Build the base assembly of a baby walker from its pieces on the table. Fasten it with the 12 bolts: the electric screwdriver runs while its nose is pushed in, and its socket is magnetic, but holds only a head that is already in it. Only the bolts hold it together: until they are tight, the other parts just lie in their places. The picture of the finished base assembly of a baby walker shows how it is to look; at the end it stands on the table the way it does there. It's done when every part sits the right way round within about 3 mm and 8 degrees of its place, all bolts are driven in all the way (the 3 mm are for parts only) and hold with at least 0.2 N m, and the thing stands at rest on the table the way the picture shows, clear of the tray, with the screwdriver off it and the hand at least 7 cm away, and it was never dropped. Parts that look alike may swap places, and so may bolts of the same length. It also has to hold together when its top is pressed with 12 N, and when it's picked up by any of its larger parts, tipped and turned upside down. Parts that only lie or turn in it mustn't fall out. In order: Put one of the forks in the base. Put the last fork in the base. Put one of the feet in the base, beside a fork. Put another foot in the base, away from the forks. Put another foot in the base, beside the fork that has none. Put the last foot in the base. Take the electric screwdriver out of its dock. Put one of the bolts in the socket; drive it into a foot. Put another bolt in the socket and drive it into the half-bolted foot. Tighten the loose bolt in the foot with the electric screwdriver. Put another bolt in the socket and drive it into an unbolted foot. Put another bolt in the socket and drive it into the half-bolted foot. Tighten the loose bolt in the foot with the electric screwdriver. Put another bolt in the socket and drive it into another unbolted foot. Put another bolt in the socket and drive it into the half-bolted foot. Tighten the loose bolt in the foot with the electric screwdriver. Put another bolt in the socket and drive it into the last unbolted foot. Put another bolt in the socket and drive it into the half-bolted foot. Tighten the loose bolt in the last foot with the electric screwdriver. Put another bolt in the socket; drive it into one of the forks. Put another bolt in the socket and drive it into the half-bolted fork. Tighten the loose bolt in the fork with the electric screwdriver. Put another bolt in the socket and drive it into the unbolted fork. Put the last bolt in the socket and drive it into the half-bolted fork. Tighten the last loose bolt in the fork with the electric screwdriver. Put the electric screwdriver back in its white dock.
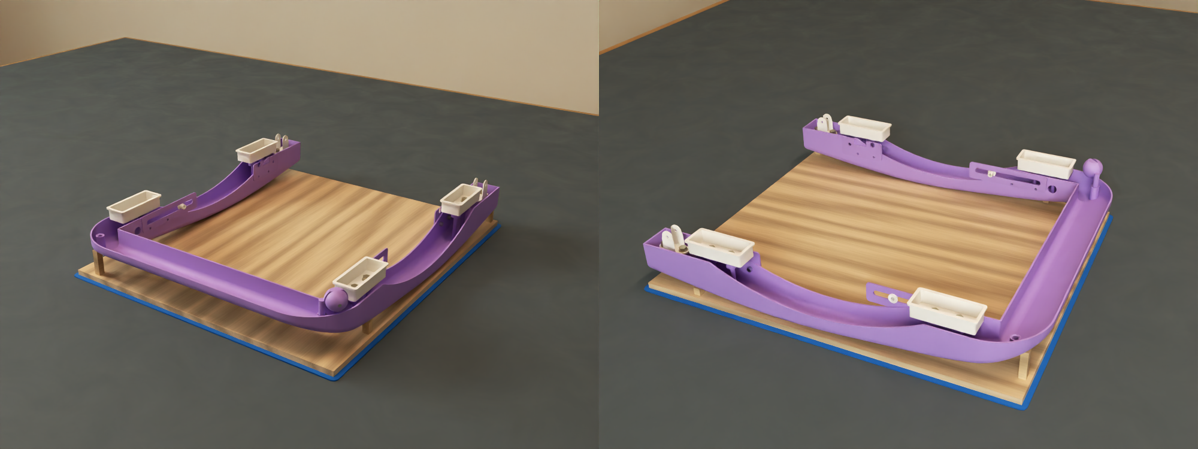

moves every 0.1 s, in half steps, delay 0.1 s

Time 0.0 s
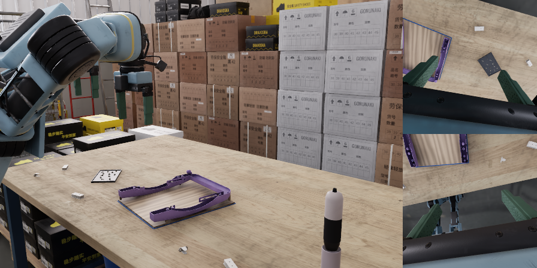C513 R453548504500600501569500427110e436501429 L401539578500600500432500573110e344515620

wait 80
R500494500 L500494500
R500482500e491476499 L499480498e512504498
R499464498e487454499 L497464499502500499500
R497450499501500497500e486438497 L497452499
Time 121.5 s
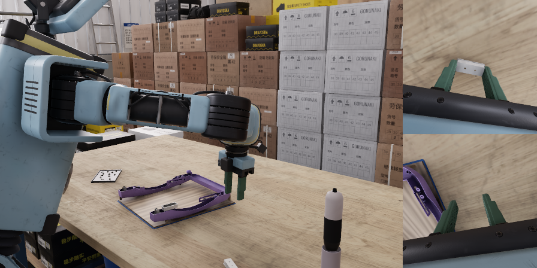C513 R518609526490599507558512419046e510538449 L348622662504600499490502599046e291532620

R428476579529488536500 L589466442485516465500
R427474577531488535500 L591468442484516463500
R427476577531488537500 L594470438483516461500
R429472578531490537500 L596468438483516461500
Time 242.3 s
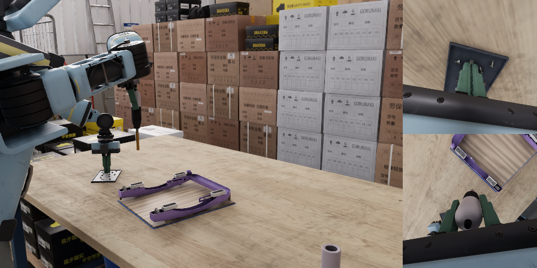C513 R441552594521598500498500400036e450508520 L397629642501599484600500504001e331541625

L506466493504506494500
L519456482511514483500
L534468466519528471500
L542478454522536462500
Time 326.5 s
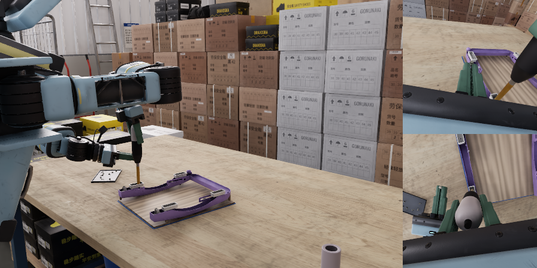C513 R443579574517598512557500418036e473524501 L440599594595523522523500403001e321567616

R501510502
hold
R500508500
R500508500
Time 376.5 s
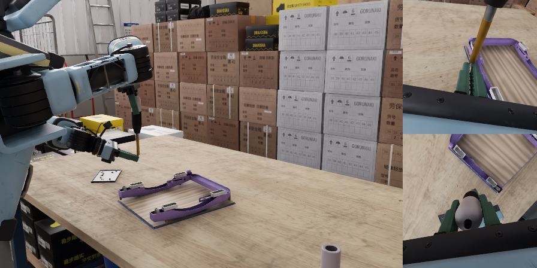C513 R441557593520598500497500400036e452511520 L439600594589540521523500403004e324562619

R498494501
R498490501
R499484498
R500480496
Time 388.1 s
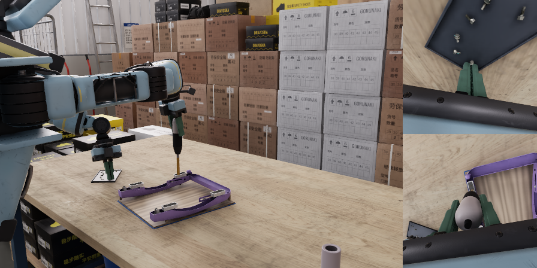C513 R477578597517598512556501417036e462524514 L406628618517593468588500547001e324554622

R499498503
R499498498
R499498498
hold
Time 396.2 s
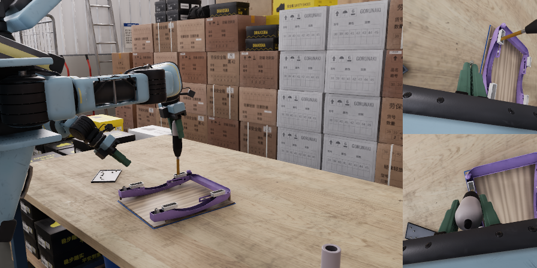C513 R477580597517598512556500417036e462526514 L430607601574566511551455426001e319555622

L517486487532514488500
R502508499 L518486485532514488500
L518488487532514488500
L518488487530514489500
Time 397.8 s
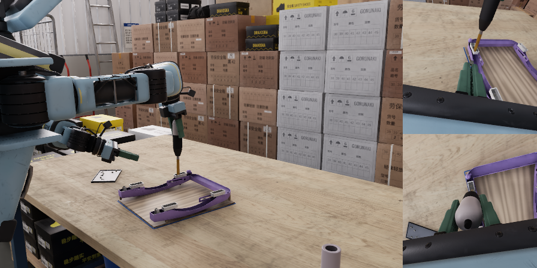C513 R477580597517598512556501417036e462525513 L439599594590539521523500403001e324562619

R502492499
R503482501
R511478506
R520484512
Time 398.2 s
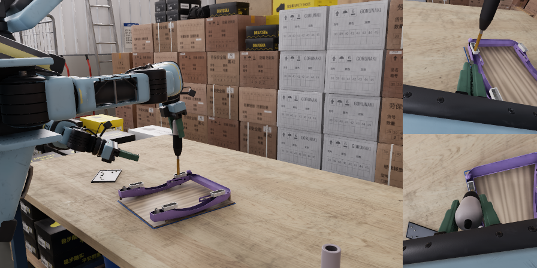C513 R477578598517598512556501417036e462524514 L439599594590539521523500403001e324562619

R515500511
R507508508
R503508503
R501504502
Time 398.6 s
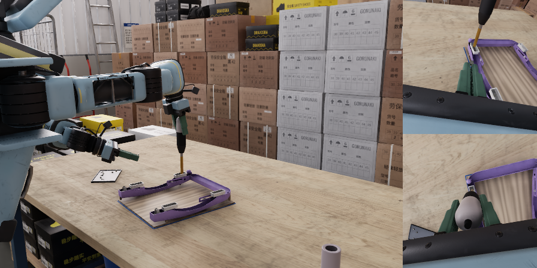C513 R480578600517598512556500417036e459525517 L439599594590539521523500403001e324562619

R500500500
hold
hold
hold
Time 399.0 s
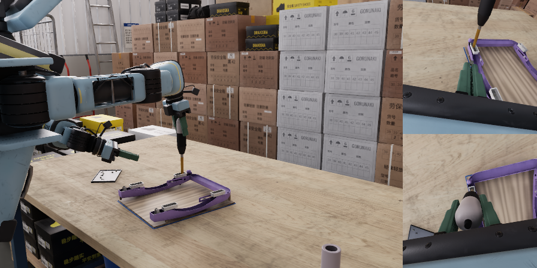C513 R480579600517598512556500417036e459525517 L439599594590539521523500403001e324562619

R500500500
hold
hold
hold
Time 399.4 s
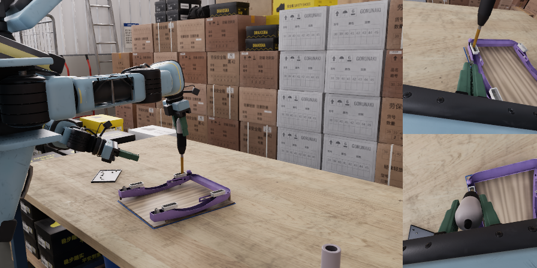C513 R480579600517598512556500417036e459525517 L439599594590539521523500403001e324562619

hold
hold
R497500499
hold
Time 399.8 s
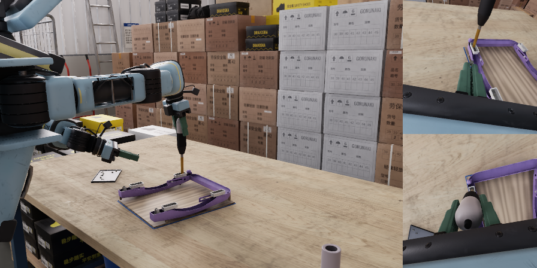C513 R480579600517598512556500417036e459525517 L439599594590539521523500403001e324562619

R497500499
hold
R502500499
hold
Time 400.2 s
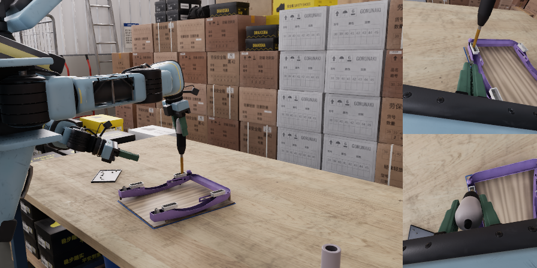C513 R480579600517598512556501417036e459525516 L439599594590539521523500403001e324562619

hold
hold
hold
hold
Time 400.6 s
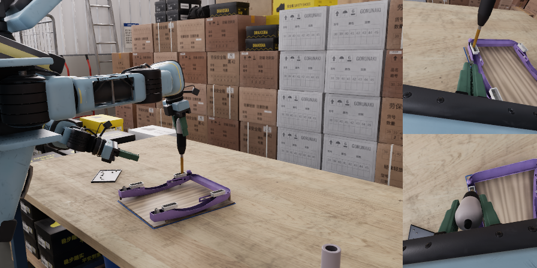C513 R480579600517598512556501417036e459525517 L439599594590539521523500403001e324562619

hold
hold
R500502500
R500504500
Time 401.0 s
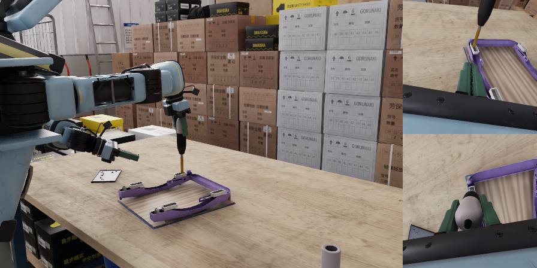C513 R480579600517598512556501417036e459525517 L439599594590539521523500403001e324562619

R500508500
R503512501
hold
R502508499
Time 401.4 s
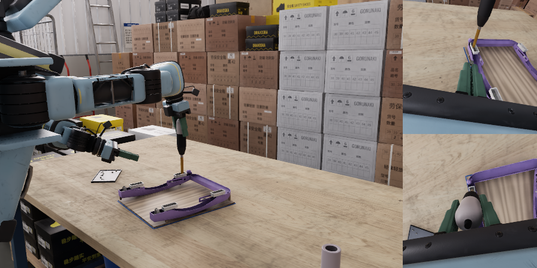C513 R480579600517598512556501417036e458526517 L439599594590539521523500403001e324562619

R502508499
R502508499
hold
hold
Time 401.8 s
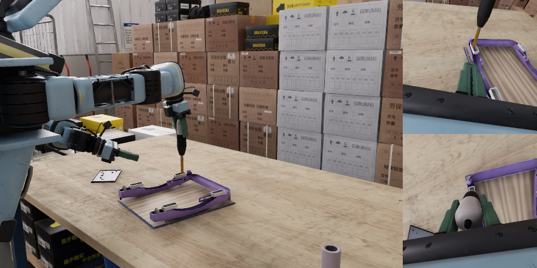C513 R480580600517598512556501417036e459526517 L439599594590539521523500403001e324562619

R503508501
hold
hold
R500506500
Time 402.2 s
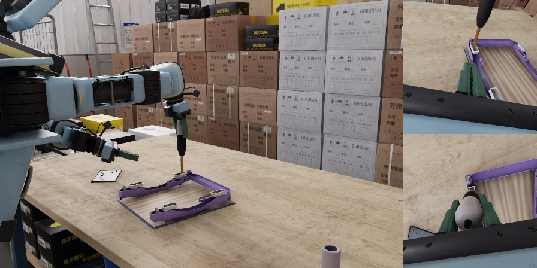C513 R480580600517598512556501417036e458526517 L439599594590539521523500403001e324562619

hold
hold
hold
hold
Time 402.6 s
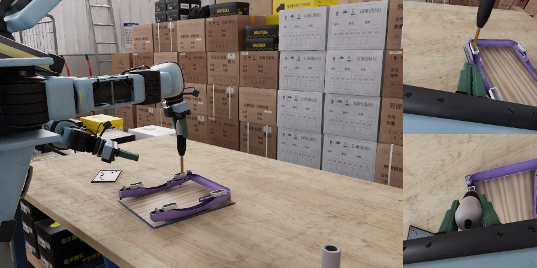C513 R480580600517598512556500417036e458526517 L439599594590539521523500403001e324562619

R502508499
hold
hold
hold
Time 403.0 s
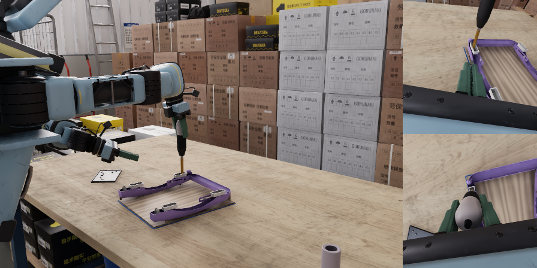C513 R480580600517598512556501417036e459526517 L439599594590539521523500403001e324562619

hold
hold
hold
R502508499
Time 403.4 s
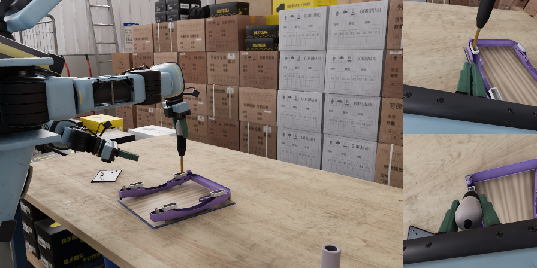C513 R480580600517598512557500418036e459526517 L439599594590539521523500403001e324562619

hold
R503508501
hold
hold
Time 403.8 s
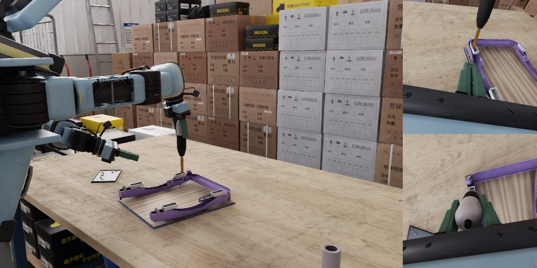C513 R480580600517598512556501417036e458526517 L439599594590539521523500403001e324562619

hold
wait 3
R502502499
R503496501
R501496502
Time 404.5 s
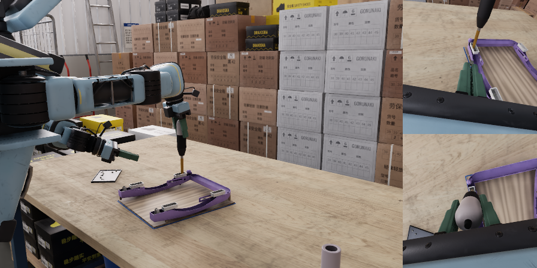C513 R480580600517598512556501417036e458526517 L439599594590539521523500403001e324562619

hold
R500500500
hold
hold
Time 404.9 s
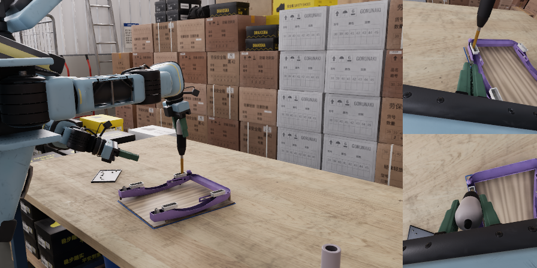C513 R480580600517598512556500417036e458526517 L439599594590539521523500403001e324562619

hold
hold
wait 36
R500494500
R500484500e498486501
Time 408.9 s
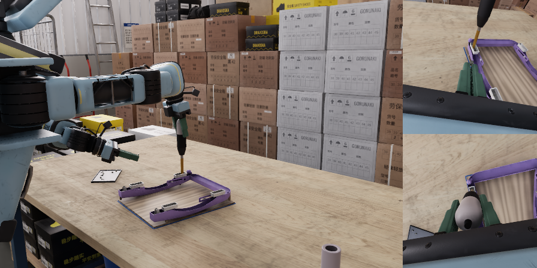C513 R480580600517598512556500417036e458526517 L439599594590539521523500403001e324562619

R496462501500498500500
R487442499500494500500
R457444495500482500500
R429444493500468500500
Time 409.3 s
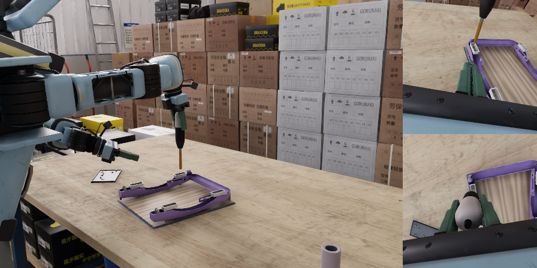C513 R476570599516598513562500421036e460520515 L439599594590539521523500403001e324562619

R412446493500460500500e518466480
R409444492500458500500
R408444490500460500500
R409444492500460500500
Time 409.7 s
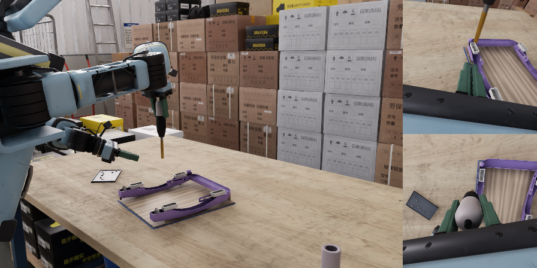C513 R457558597512598518582500443036e463514512 L439599594590539521523500403001e324562619

R416452494500462500500
R429462493498466501500e493478503
R450486493499478503500 Le503496501
R471510496500488500500
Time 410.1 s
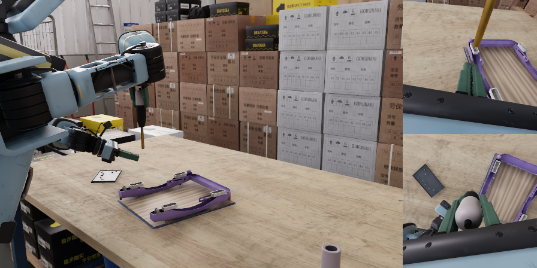C513 R442552595507598519593500464036e462510512 L439600594590539521523500403001e324563619

R487506501502494499500
hold
hold
hold
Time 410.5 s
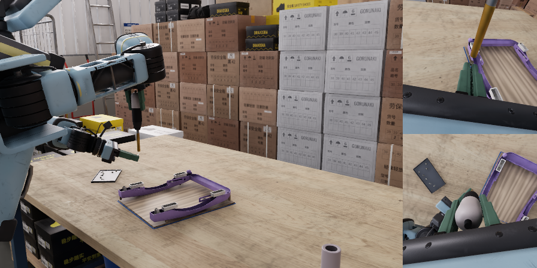C513 R440553596507598520594500467036e461510512 L439599594590539521523500403001e324562619

hold
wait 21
R499500498
R499504498
R500506500
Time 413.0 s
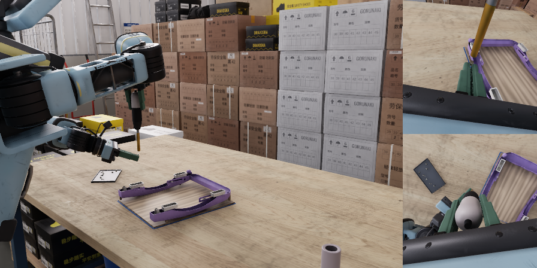C513 R440554595507598520594500467036e462510512 L439599594590539521523500403001e324562619

R500508500
R500506500
R499504498
R499502498
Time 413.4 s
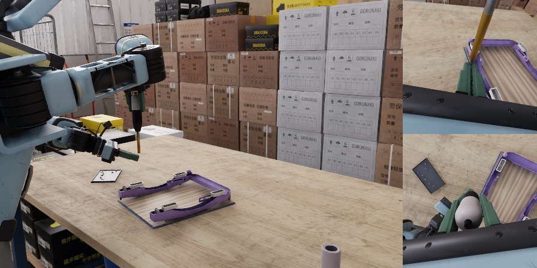C513 R440555596507598520594500467036e462511512 L439599594590539521523500403001e324562619

R500502500
R498502501
R496500500
R495500498
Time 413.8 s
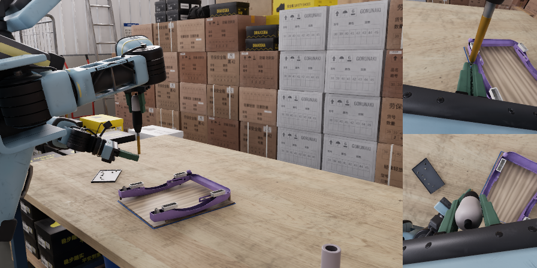C513 R440556596507598520594500467036e462511512 L439599594590539521523500403001e324562619

hold
R497498499
R497498499
L499498498498500507500
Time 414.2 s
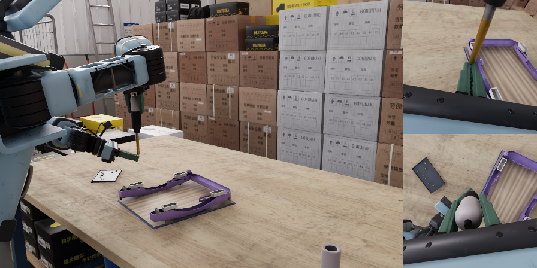C513 R439556595507598520594500466036e462511512 L439599594590539521523500403001e324562619

L497498499498500516500
L497498499495500521500
R502498499 L497500499495500521500
L497498499498500516500
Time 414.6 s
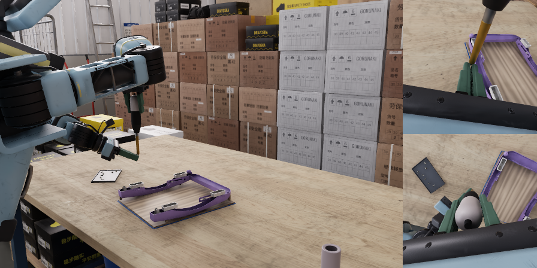C513 R439556595507598520594500467036e462511512 L439599594584550520523500403001e328555621

hold
hold
L500500500
hold
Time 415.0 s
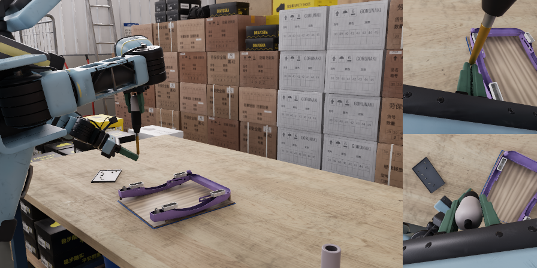C513 R439556595507598520594500467036e462511512 L438599593582554519523500403001e329554622

hold
R500498500
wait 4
R500498500500506500500
R502498499500534500500
R503500497500566500500
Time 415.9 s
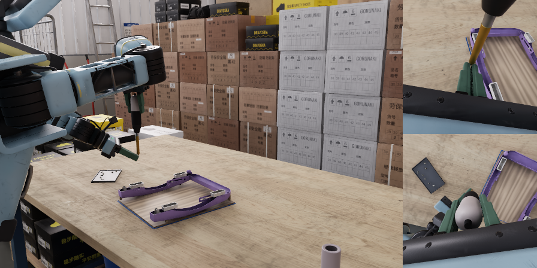C513 R440556595508598519592500462036e461511513 L438599593582554519523500403001e329554622

R503500497502580499500
R503498497502582499500
R503496497500584500500
R500496496500584500500
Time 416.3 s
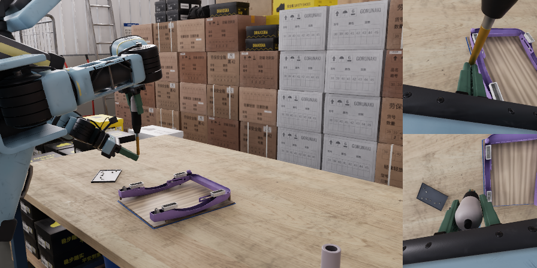C513 R441557595517598512555500417036e457511517 L438599593582554519523500403001e329554622

R500498496500584500500e473492519
R500498496500578500500
R501498497502548499500
R500496500502516499500
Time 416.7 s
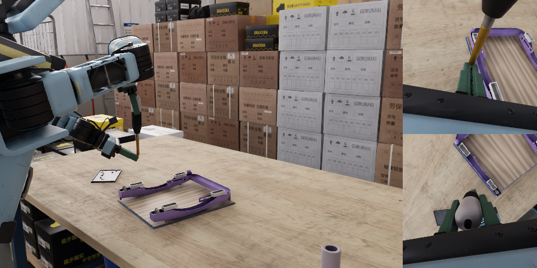C513 R441557594521598500500500400036e452510520 L438599593582554519523500403001e329555622

hold
hold
R500498500
hold
hold
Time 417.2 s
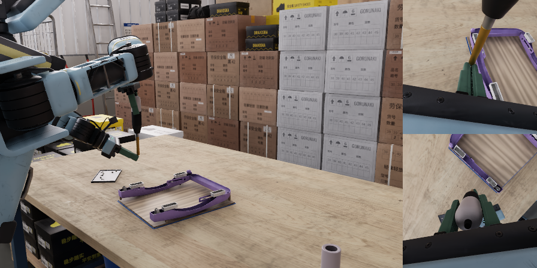C513 R441557594521598499497500400036e452510520 L438599593582554519523500403001e329555622

hold
hold
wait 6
L500500500500500500514
L500500500500500500506
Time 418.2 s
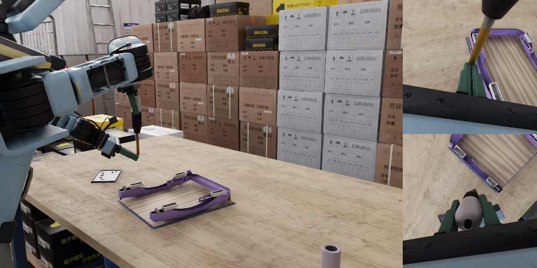C513 R441557594521598499497500400036e452510520 L438599593582554519523500403002e329555622

R500496500
hold
hold
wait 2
R499494498
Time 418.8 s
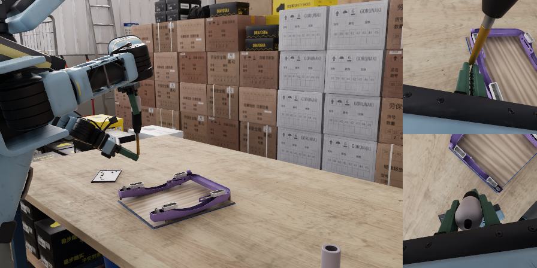C513 R441557594521598500497500400036e452510520 L438599593582554519523500403004e329555622

R499490498
R499486498
R499482498
R500480494
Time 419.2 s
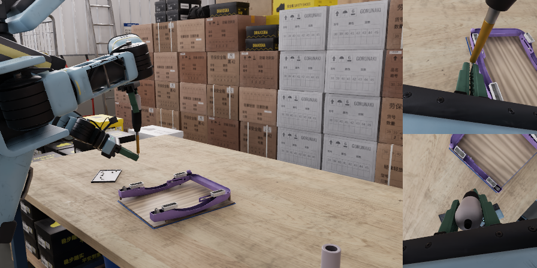C513 R441554593521598500497500400036e452509520 L438599593582554519523500403004e329555622

R503480486
R503486486
hold
R499498498
